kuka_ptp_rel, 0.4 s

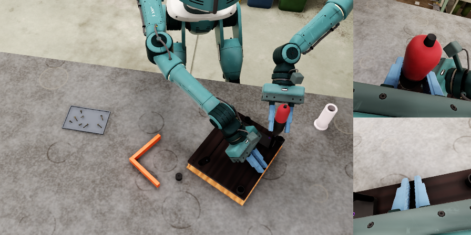R joints 81 0 -88 36 -83 34 -19, 715 68 825, 53 56 -63, 73 -68 1, 11. L joints 112 31 -115 93 -131 42 73, 661 104 960, 84 -19 -52, -24 -97 -4, 34. Torso joints 262. Base. Camera 1154 -239 1830, -54 6 -84, 10 100 0

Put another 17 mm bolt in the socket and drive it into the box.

R: GRIP(10.8)
L: GRIP(9.6)
